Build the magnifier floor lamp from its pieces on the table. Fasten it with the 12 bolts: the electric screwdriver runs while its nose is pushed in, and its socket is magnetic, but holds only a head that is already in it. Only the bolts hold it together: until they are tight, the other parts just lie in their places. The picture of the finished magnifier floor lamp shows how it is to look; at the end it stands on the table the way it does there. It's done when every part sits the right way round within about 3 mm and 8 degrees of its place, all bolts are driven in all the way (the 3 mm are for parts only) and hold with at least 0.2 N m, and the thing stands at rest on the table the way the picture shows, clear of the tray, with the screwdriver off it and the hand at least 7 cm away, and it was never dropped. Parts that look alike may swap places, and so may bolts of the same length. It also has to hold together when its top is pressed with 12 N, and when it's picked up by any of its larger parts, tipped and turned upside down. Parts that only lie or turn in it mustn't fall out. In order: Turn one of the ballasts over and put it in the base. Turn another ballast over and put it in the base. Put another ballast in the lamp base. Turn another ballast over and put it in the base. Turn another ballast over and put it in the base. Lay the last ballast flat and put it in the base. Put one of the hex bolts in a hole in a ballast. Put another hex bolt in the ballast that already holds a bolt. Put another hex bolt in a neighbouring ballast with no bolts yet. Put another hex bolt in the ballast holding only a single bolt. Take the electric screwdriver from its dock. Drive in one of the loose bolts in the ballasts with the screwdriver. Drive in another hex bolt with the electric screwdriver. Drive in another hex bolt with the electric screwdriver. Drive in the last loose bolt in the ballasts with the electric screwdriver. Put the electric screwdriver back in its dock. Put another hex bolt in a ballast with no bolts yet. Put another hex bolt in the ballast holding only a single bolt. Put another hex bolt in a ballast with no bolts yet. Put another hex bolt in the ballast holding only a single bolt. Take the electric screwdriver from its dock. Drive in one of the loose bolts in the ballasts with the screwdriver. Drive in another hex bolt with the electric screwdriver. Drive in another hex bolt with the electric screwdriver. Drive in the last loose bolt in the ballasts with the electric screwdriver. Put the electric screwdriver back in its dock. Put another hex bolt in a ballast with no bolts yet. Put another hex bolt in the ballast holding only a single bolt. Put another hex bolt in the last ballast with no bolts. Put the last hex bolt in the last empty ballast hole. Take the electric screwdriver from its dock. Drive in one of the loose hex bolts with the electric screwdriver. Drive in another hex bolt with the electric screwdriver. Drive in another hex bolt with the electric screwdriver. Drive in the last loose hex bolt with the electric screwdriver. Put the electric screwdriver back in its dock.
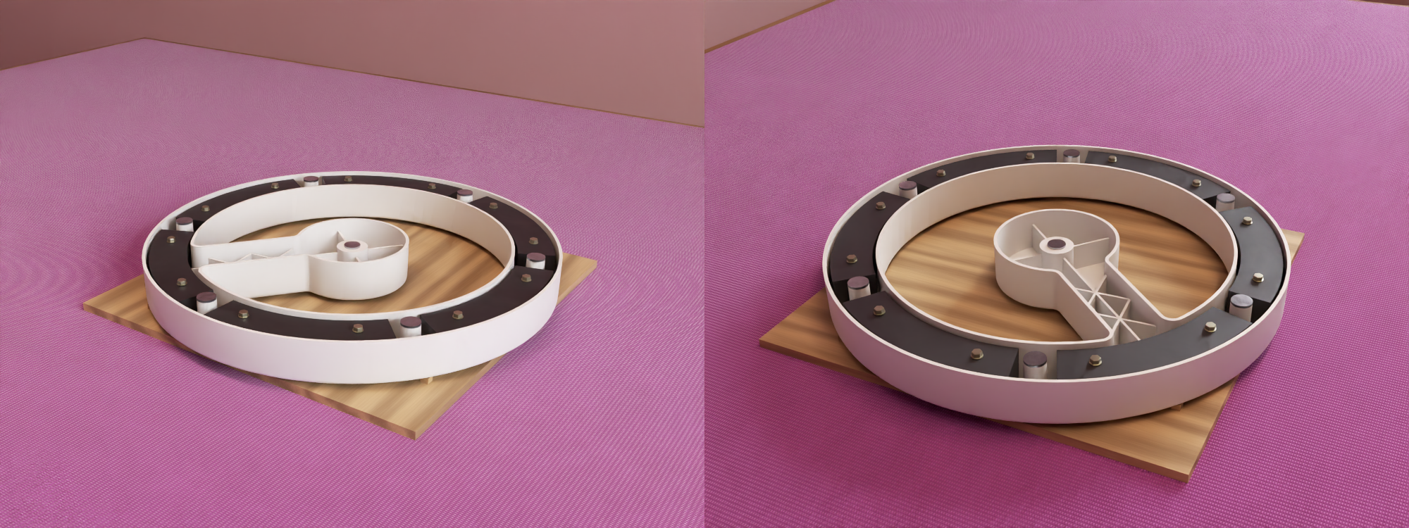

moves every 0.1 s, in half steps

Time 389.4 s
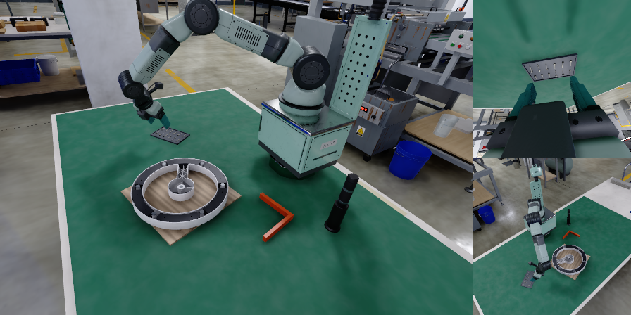C536 R431630489521587545409500542070e479525467

hold
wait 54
R501502503502500501496
R506504506504500499500
R517508512510502495489
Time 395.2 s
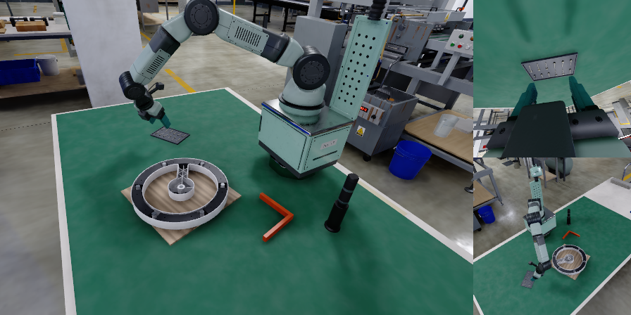C536 R432631490521585547409499542059e479525467

R529516519516504491500
R540526525523506489485e488532485
R547532530528508487500
R548538532529508485488
